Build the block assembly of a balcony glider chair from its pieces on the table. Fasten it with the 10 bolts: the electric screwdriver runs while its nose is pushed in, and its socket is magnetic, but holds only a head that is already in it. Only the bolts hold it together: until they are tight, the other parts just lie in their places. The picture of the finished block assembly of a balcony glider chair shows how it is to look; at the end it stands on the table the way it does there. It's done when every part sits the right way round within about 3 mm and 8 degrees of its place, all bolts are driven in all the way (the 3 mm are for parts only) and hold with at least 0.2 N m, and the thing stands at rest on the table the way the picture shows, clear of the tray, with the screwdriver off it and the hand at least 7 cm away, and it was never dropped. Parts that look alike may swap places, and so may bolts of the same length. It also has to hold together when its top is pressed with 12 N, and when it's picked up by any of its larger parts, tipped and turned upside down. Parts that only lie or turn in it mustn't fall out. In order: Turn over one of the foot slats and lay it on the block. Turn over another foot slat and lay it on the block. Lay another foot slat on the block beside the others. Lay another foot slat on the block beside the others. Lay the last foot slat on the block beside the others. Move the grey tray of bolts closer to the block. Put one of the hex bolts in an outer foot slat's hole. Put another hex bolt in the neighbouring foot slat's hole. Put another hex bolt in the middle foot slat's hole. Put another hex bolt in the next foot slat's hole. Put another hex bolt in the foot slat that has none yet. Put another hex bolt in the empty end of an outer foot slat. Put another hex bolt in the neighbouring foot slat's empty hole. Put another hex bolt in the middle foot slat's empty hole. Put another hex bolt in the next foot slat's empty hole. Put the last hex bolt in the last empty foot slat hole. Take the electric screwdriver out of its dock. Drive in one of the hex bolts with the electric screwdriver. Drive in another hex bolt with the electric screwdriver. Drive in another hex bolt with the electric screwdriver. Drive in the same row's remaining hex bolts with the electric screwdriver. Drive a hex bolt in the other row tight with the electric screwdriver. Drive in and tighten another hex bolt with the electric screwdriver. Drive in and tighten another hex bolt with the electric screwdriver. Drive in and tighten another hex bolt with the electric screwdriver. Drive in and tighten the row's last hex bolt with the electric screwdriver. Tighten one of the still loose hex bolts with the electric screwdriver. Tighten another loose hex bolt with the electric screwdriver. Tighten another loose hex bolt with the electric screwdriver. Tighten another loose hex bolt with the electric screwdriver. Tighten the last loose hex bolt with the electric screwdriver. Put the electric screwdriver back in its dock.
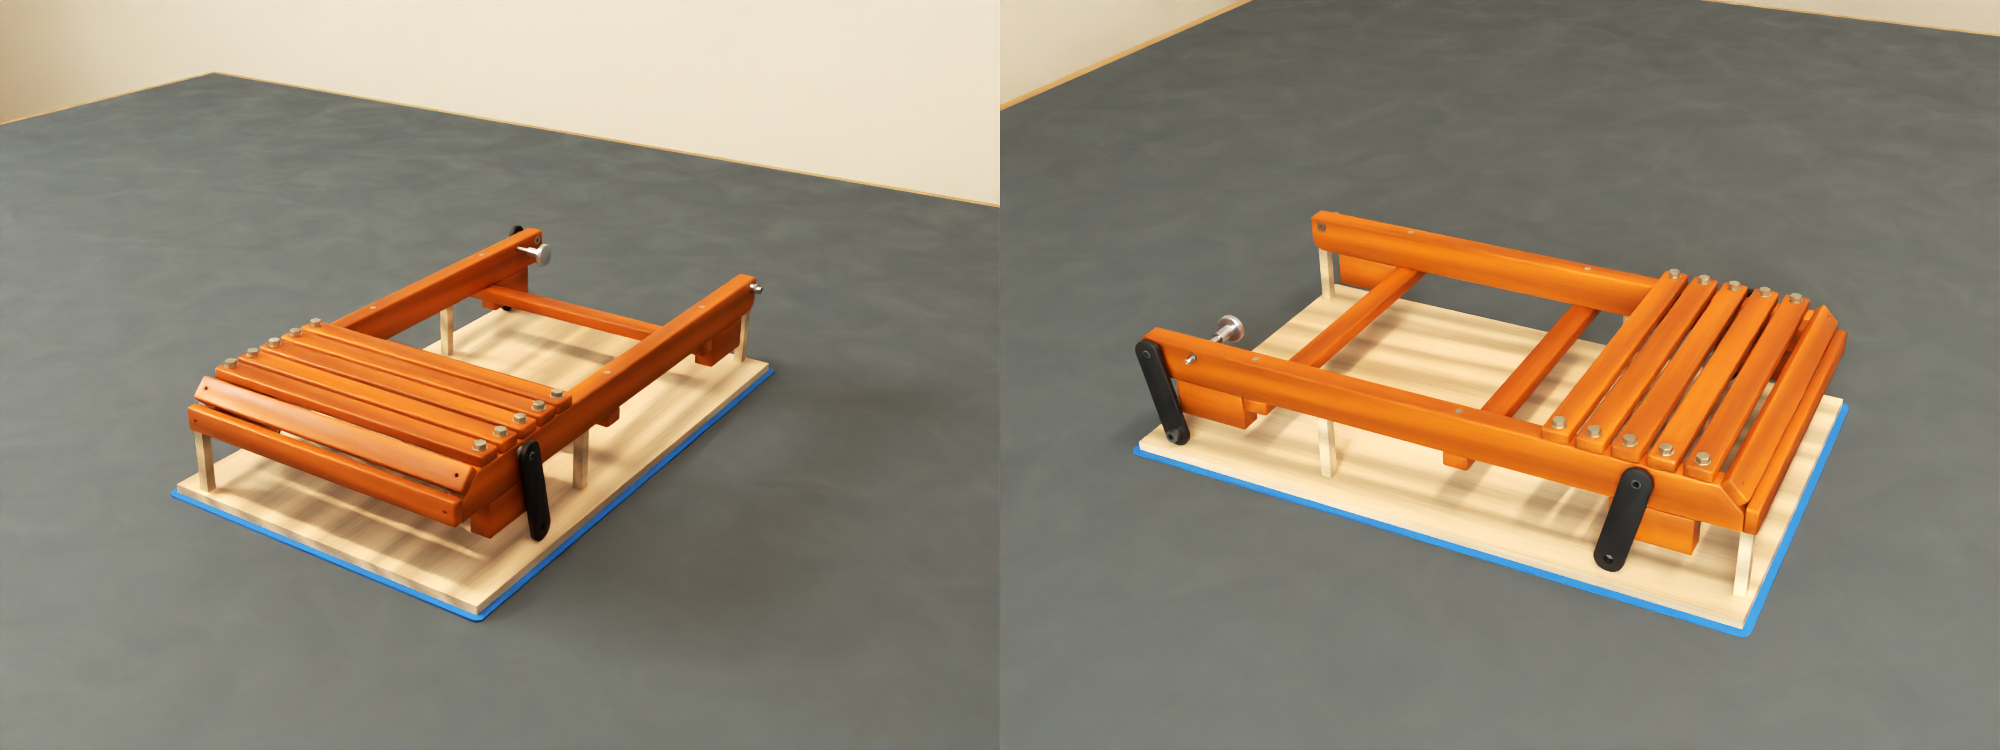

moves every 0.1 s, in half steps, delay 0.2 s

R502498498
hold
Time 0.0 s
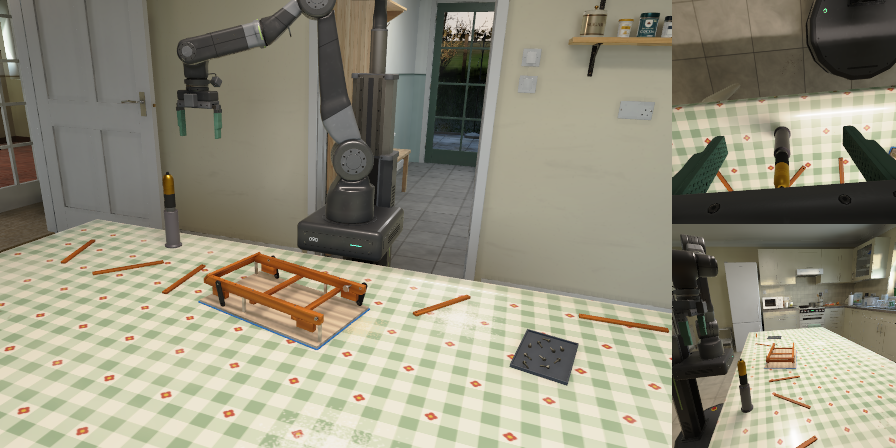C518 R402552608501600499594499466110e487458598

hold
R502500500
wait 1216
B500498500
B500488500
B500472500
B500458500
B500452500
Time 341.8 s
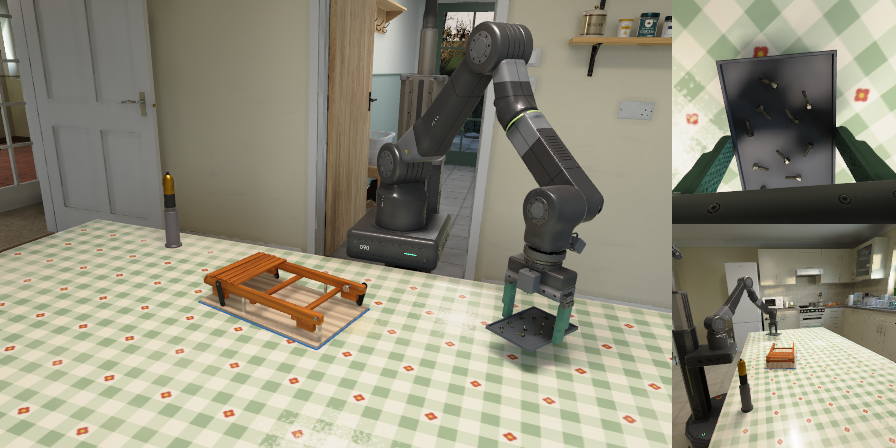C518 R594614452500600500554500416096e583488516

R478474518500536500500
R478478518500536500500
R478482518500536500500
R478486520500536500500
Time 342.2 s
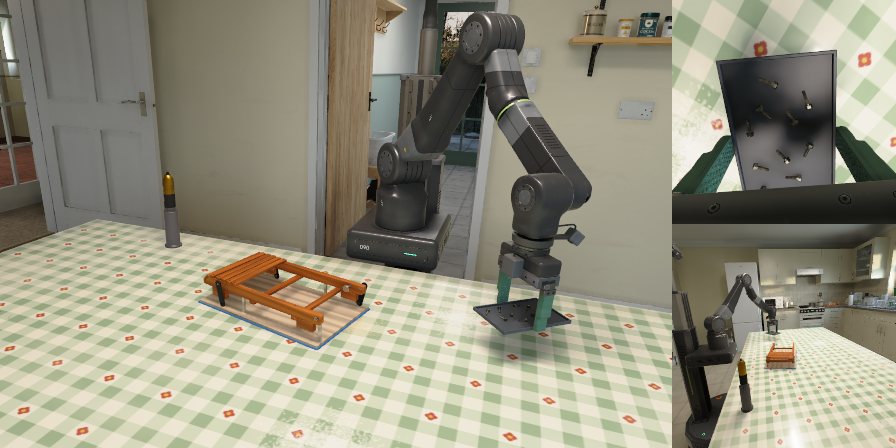C518 R589609456499600500525500403096e579483520

R480488518498536500500
R480492518500536500500
R480498516500536500500
R478502516500536500500
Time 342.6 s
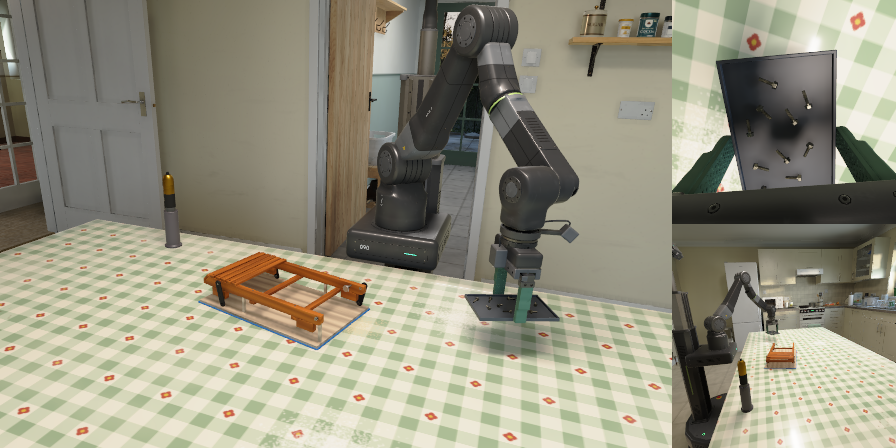C518 R585607460499600499498499400096e576480522

R478506518500536500500
R478510520500534500500
R478514518498534500500
R478514518500536500500
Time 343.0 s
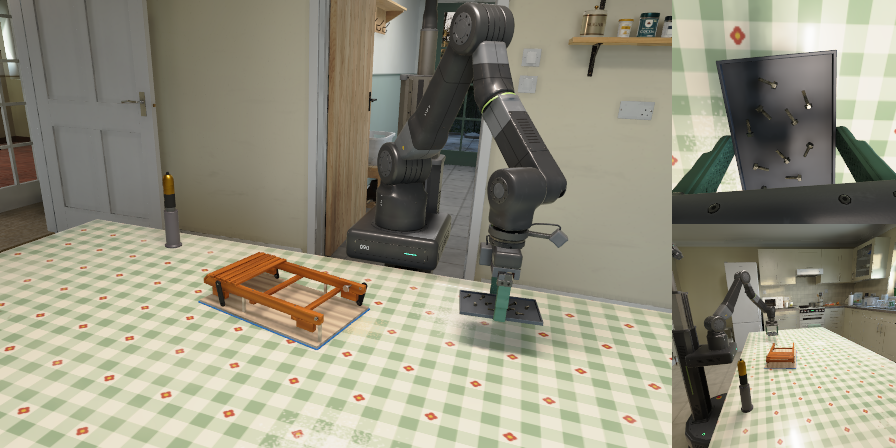C518 R580610463499600500470500405096e575480522

R478516516500536500500
R478516516500536500500
R478514518500536500500
R478512520500536500500
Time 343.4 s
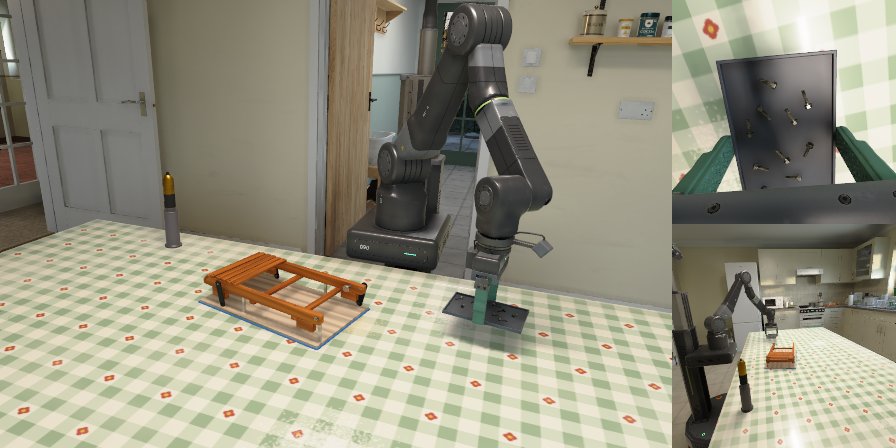C518 R576615466499600500446500416096e574481520

R478514520498536500500
R478516518500534500500
R482522514500528500500
R489524509500520500500
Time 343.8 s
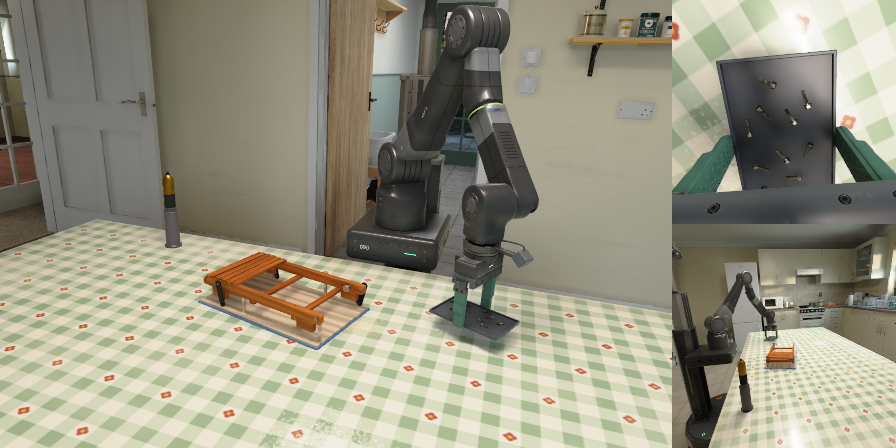C518 R572618469499600500427499431096e572482519

R495520507500510500500
R498518504500504500514
hold
hold
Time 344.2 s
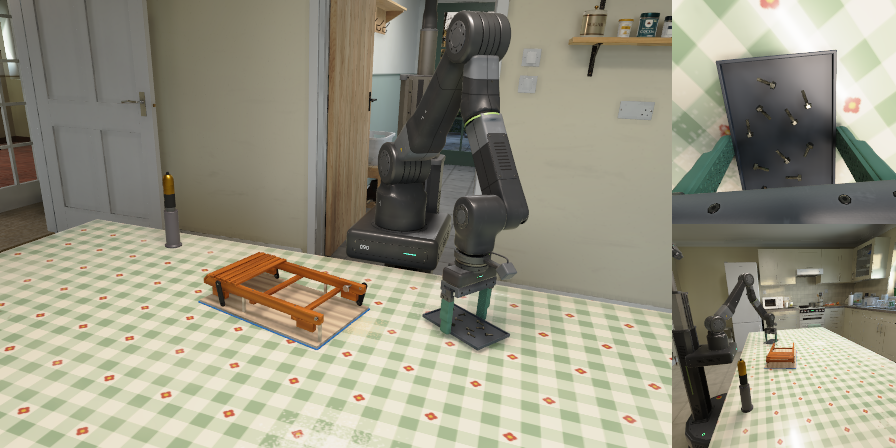C518 R570625471499600501417499444096e573486515

hold
hold
hold
hold
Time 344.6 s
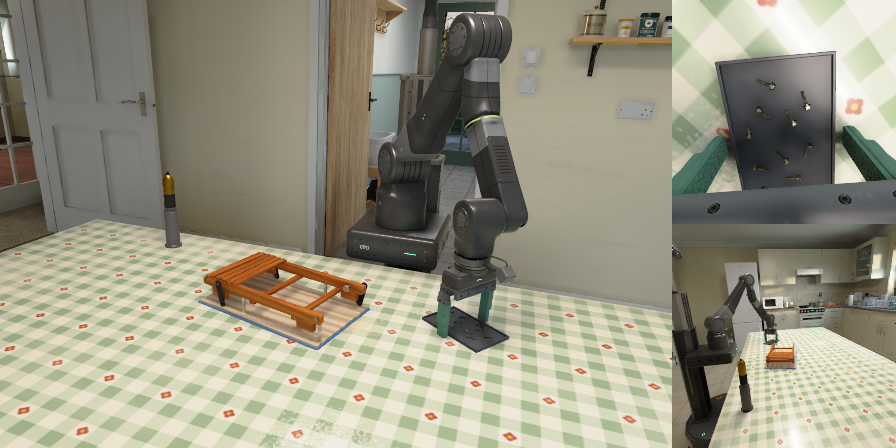C518 R570626471499600501417499444110e573486514

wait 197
R498490502
R498478502
R500460504500500498500
R500442504500498496500
R497448506505490491500
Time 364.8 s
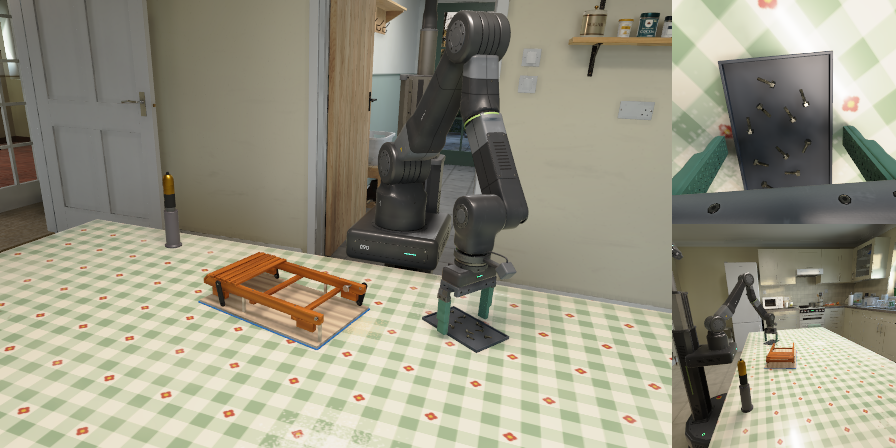C518 R569621471499600501417500444110e572483517

R497470506512482481460
R495488506513480475460
R496496504511478473460
R495496506507478471500
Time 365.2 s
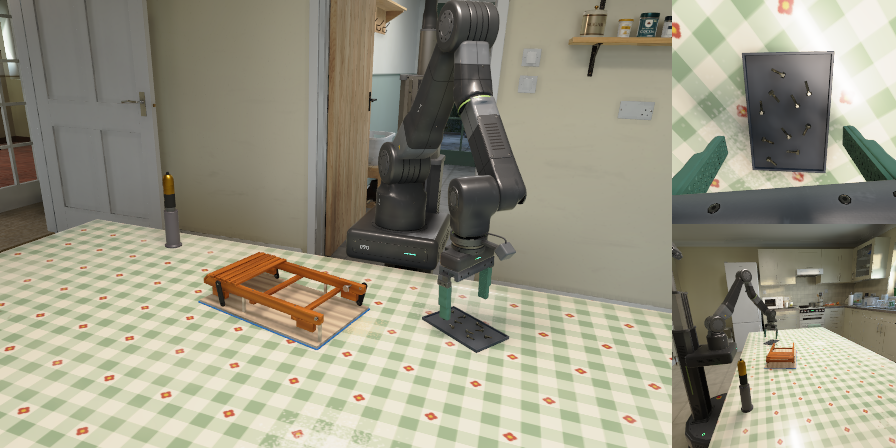C518 R569614472511599508424513436110e566479520

R495498506503478470460
R495496506499480470460
R497498506496482467460
R498498504490484467460
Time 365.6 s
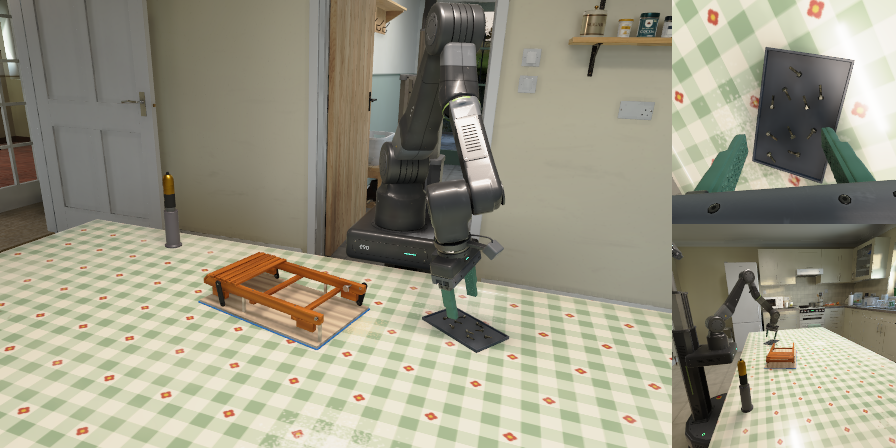C518 R568614473530594514440530426062e559481516

R495498506487484468473
R495496506483486470500
R497498506481488472500
R497498506479488473500
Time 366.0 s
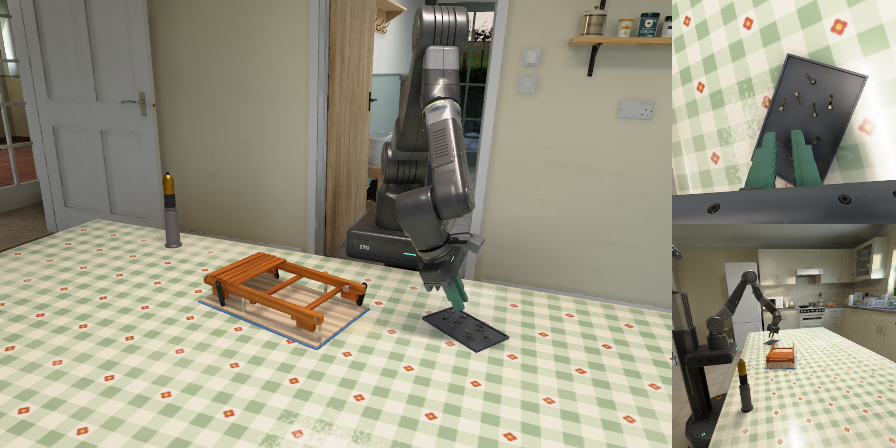C518 R568614473550586510457535416013e550483514

R497498506475490475500
R495498506472492477500
R495498506470494477500
R498498504470494480500
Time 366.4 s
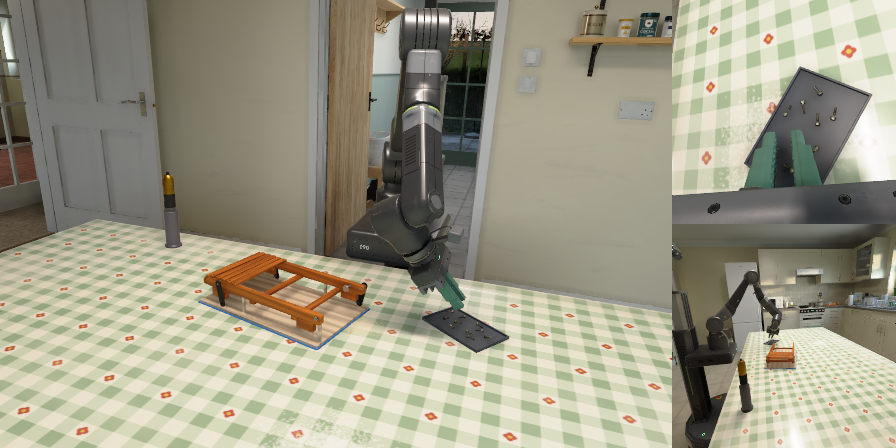C518 R567614474565576499469525408013e543484513

R498498504468496482500
R497506506470498484500
R497518506472500485500
R500526504479500488500
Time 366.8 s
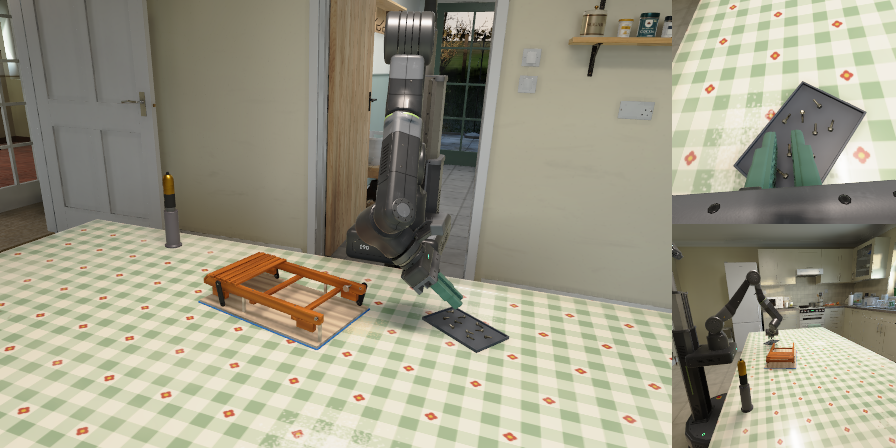C518 R567614475574565485474507404013e535487511

R500530502
R502522502
hold
hold
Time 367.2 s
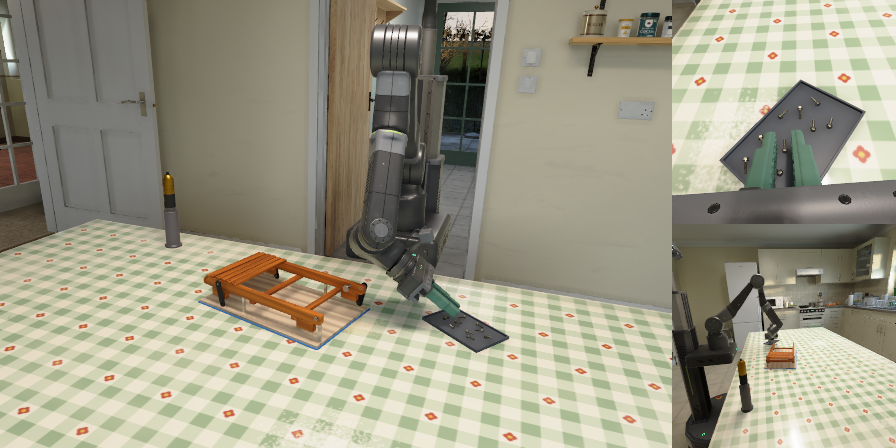C518 R567620475578559479474500403013e531492507

hold
R500500502
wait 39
R504506500
R508516501500502500500
R506518501
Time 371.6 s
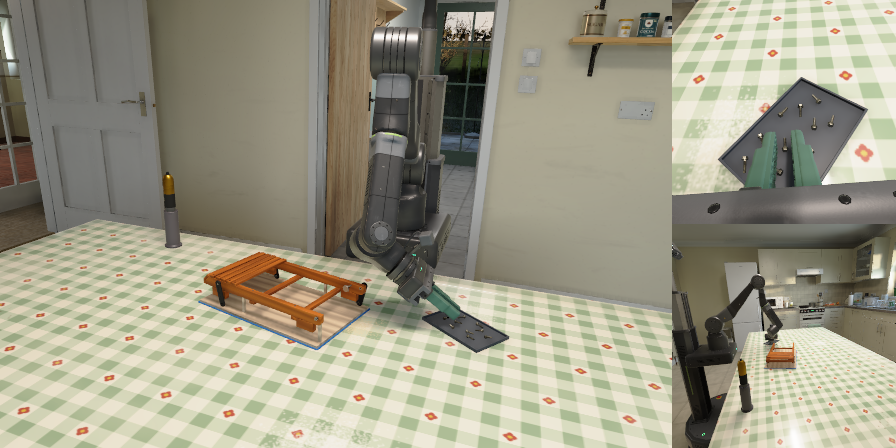C518 R567620475578559479475500403013e531493506

R502514502498502500500
R500508502
hold
hold
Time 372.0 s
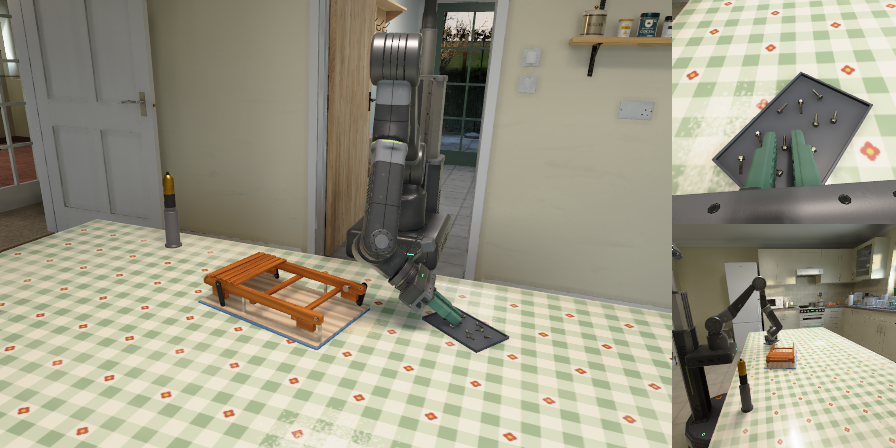C518 R568624475578559478473499404013e531496504

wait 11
R500502502502500502487
hold
R502502502500500500500
hold
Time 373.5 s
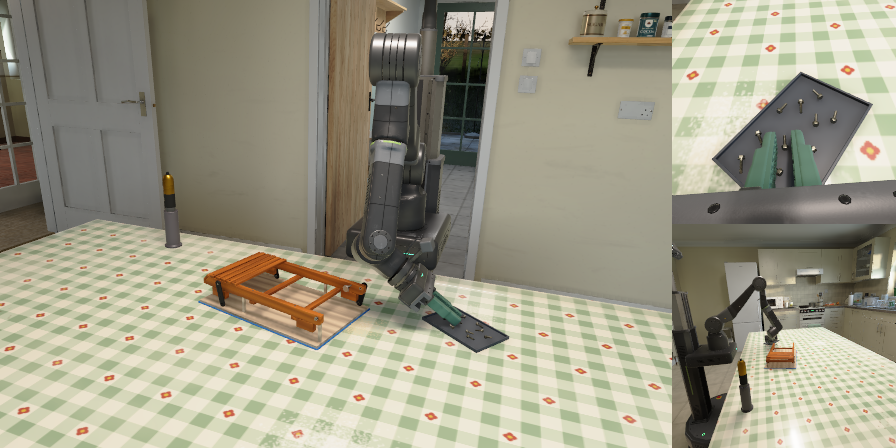C518 R568624475578559478473499404013e531496504

hold
hold
hold
hold
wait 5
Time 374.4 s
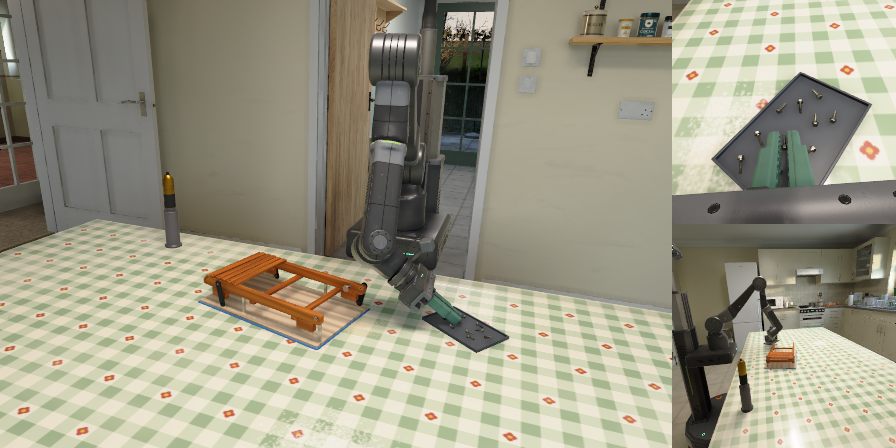C518 R568624475578559478473499404006e530496504

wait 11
R500494502
R500482502
R489462507504500504500
R470444515507498509500
R449436524514498516500
R430442532522498521500
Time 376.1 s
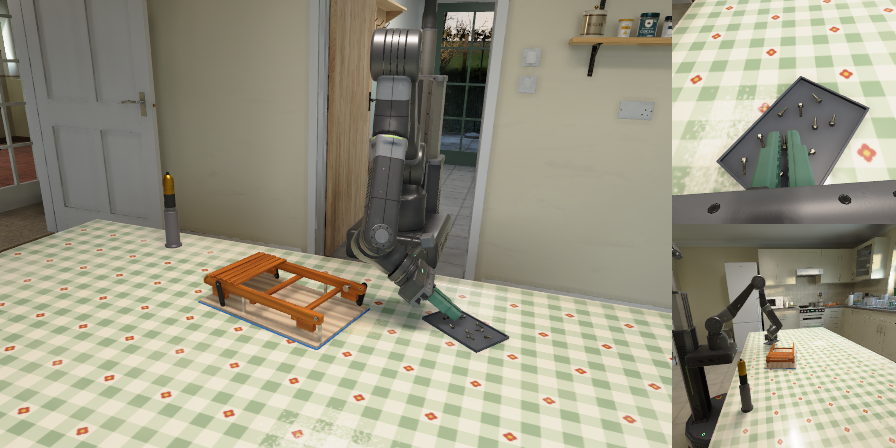C518 R567620475577560479473500404006e531493507

R418452535525498525500
R413460538527498527500
R411466540525498529500
R409474542525500531500
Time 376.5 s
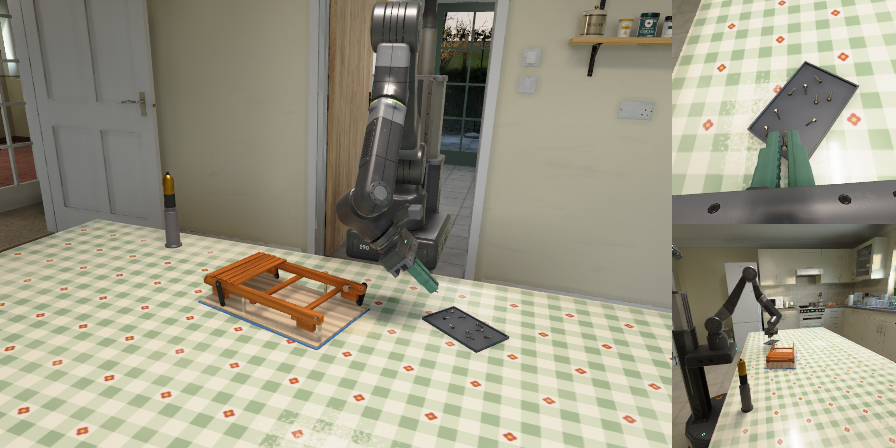C518 R551607482567574491474512404006e532477523

R406480544522502533500
R406480544522502533500
R406480546520504535500
R406482548518504534500
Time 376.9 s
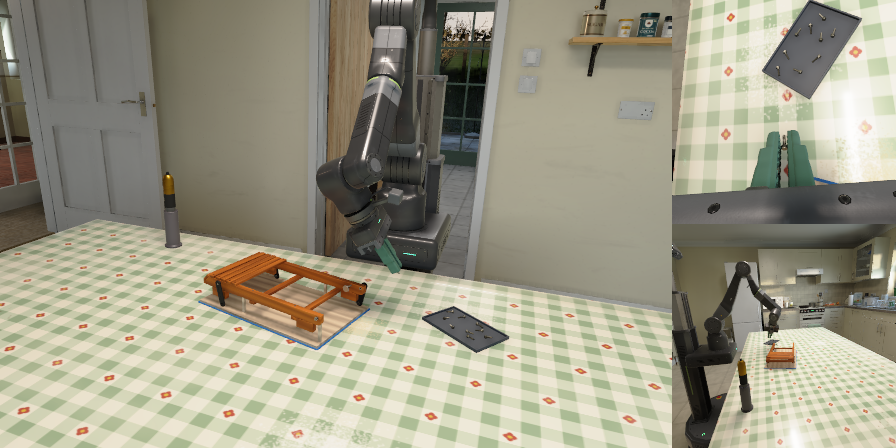C518 R531601491549587504469522407006e531472532

R404482549516504536500
R404482547514504536500
R404482547512504538500
R402484547510504537500
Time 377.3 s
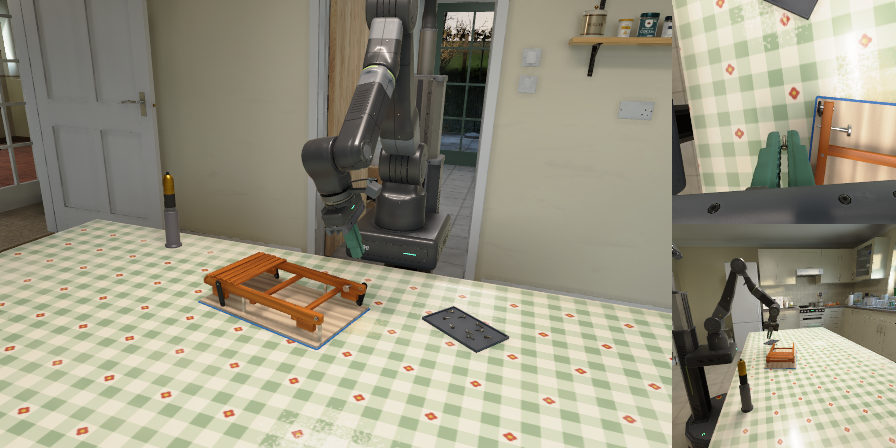C518 R511597501526595515460525412006e530468538

R400488547508504537500
R398490545508504537500
R400494545506504539500
R404500545502504538500
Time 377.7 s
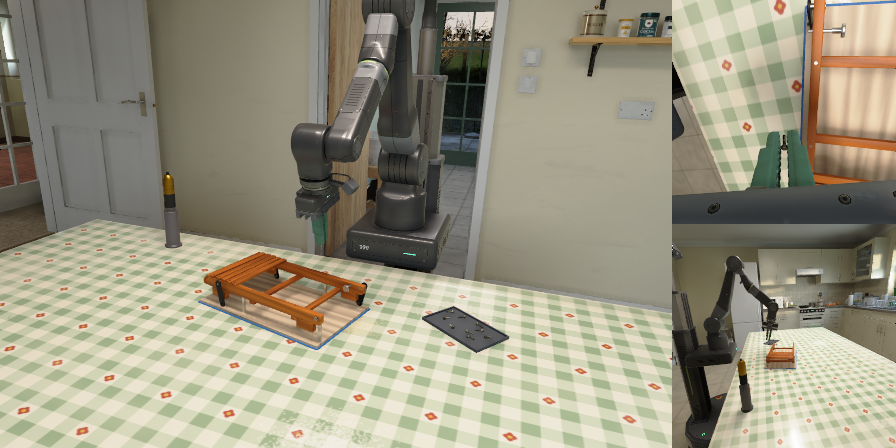C518 R490594511502598521452519415006e528466543

R406508546500502536500
R406516546500500534500
R423530536499500528500
R449542522498500520500
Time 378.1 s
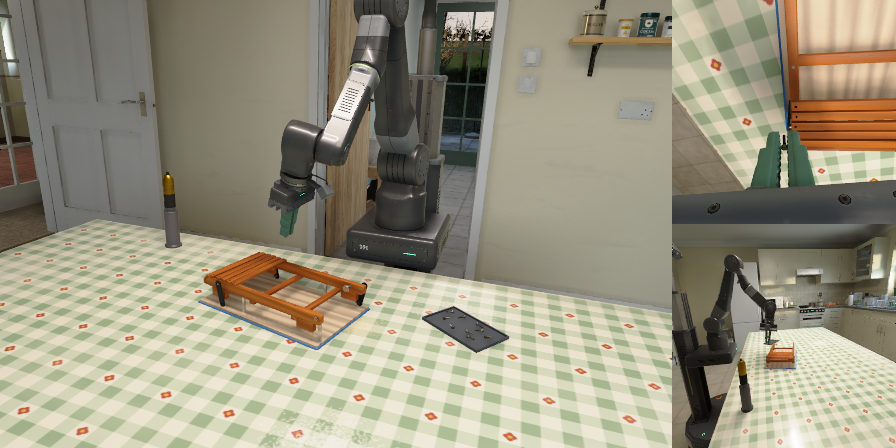C518 R472594519480595523446508416006e525466545

R474544513
R493536507500500504500
R502522502500500502500
R504512502
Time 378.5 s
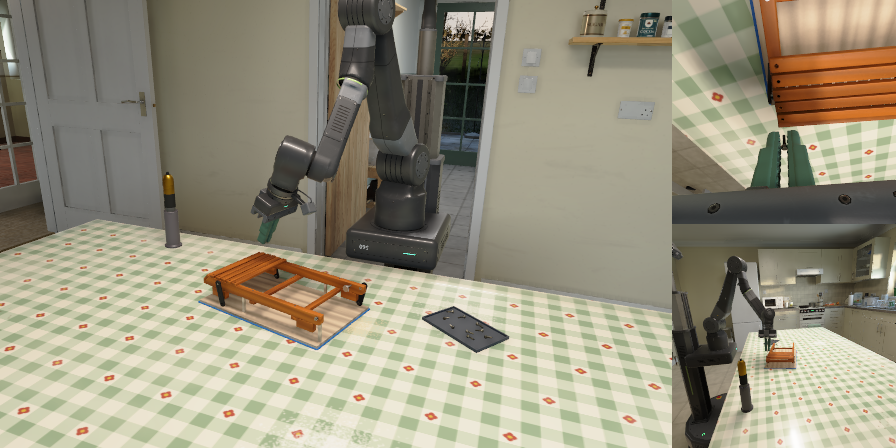C518 R459603525466591522445500416006e516472540

hold
hold
hold
hold
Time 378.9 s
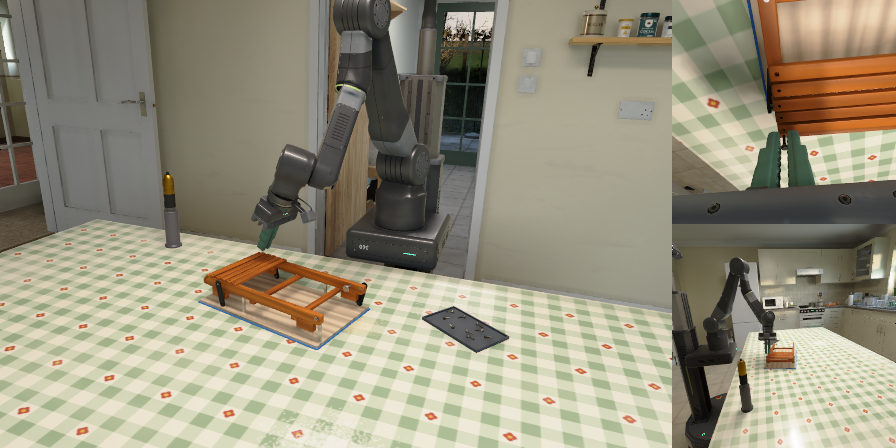C518 R460605525465591522445500416006e515472539

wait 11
R502500500
R504504500
R504506500
hold
hold
hold
